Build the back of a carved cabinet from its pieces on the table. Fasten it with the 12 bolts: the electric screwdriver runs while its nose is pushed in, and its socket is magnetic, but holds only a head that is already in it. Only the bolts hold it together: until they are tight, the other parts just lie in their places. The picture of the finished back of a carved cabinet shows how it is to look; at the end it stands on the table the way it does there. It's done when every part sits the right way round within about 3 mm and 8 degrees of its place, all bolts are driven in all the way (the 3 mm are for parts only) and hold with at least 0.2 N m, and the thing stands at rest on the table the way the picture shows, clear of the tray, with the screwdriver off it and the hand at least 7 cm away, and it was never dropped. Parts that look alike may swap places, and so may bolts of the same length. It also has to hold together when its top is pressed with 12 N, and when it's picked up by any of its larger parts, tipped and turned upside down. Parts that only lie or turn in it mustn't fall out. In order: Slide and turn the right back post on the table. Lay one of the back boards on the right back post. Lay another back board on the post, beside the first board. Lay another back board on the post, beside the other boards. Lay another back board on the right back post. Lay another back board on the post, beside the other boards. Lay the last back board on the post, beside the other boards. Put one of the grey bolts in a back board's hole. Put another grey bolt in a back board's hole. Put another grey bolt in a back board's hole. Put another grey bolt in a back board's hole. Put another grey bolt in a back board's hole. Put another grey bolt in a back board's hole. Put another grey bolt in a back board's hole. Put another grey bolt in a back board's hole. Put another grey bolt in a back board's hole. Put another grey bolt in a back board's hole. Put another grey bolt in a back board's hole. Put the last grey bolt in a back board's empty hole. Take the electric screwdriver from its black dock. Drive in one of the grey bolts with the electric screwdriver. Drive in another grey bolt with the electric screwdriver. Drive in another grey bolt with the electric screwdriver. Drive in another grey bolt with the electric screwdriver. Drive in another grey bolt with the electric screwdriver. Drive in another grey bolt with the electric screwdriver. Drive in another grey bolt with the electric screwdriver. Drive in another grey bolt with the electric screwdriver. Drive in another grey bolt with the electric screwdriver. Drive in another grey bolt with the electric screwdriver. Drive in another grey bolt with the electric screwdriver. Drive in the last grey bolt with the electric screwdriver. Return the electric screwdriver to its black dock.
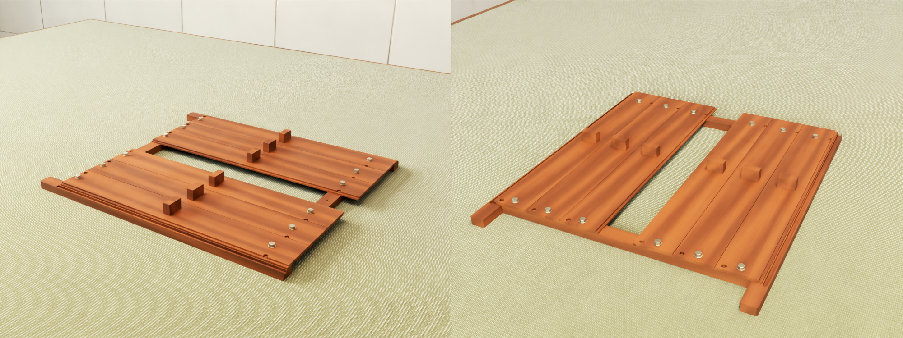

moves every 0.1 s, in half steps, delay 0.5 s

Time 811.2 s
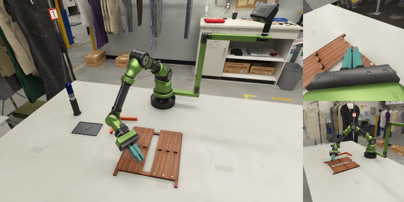C534 R485658366557543430423499437006e483573444

hold
hold
hold
hold
hold
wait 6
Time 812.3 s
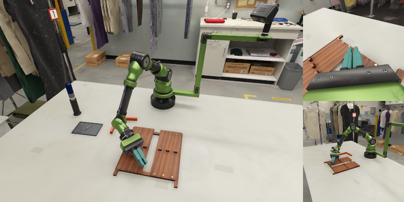C534 R487662365553541426419500441006e483575443

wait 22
R492502497
R482506492
R475508487
R475510487
R479510488
R484508490
R489508494
R494508498
R498506499
R500506500
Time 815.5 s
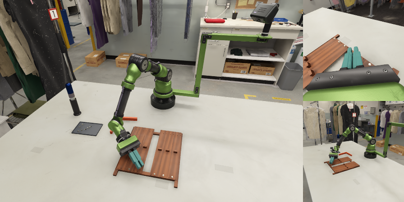C534 R482664362553541426419500441006e481578441

hold
hold
hold
hold
hold
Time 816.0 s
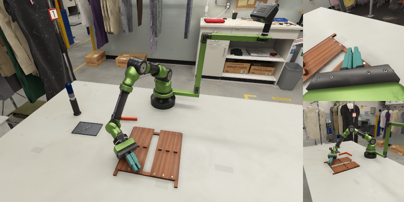C534 R480665361553541426419500441006e480581440

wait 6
R502504501
R502500501
R503498499
R505498498
R503500497
R503502499
R501504498
